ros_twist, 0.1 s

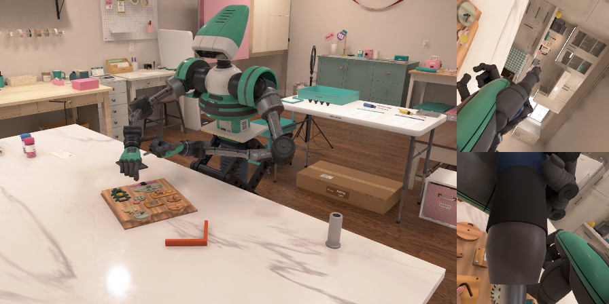R 617 88 97, 22 28 -94, 59 73 35, 3, tips 18 34 106, 19 60 108, 7 44 74, -10 40 66, -21 39 59. L 553 109 271, 55 -41 73, -83 -14 54, 0, tips 66 -95 79, 22 -38 75, 5 -37 74, -11 -31 69, -28 -40 73. Base. Camera 1405 1267 713, -70 -63 -34, -68 74 2

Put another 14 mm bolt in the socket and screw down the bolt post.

right_twist: {linear: {x: -0.010, y: -0.015, z: 0.002}, angular: {x: 0.00, y: 0.00, z: 0.00}}
right_gripper: {position: 0.003}
right_thumb: {thumb_x: 0.000, thumb_y: 0.000, thumb_z: 0.000}
right_index: {index_x: 0.000, index_y: 0.000, index_z: 0.000}
right_middle: {middle_x: 0.000, middle_y: 0.000, middle_z: 0.000}
right_ring: {ring_x: 0.000, ring_y: 0.000, ring_z: 0.000}
right_little: {little_x: 0.000, little_y: 0.000, little_z: 0.000}
left_twist: {linear: {x: 0.000, y: 0.000, z: 0.000}, angular: {x: 0.00, y: 0.00, z: 0.00}}
left_gripper: {position: 0.000}
left_thumb: {thumb_x: 0.000, thumb_y: 0.000, thumb_z: 0.000}
left_index: {index_x: 0.000, index_y: 0.000, index_z: 0.000}
left_middle: {middle_x: 0.000, middle_y: 0.000, middle_z: 0.000}
left_ring: {ring_x: 0.000, ring_y: 0.000, ring_z: 0.000}
left_little: {little_x: 0.000, little_y: 0.000, little_z: 0.000}
cmd_vel: {linear: {x: 0.000, y: 0.000}, angular: {z: 0.00}}
